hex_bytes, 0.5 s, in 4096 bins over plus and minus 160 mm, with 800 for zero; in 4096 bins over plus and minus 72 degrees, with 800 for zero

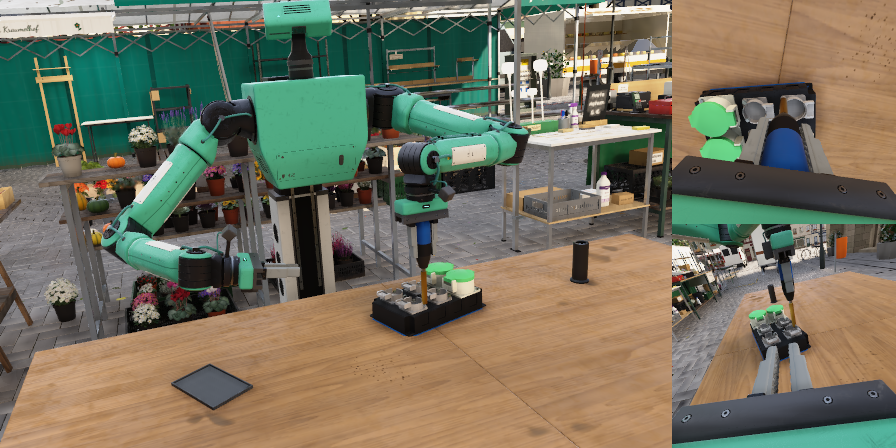R -125 419 1164, 96 15 23, 24 1 -97, 13. L 167 411 1212, 1 100 -3, -95 0 -33, 36. Base. Camera 600, -2 27 96, 100 7 0

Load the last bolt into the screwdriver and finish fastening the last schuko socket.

800800800800800800E257FC81A80D800800800FFF800800800
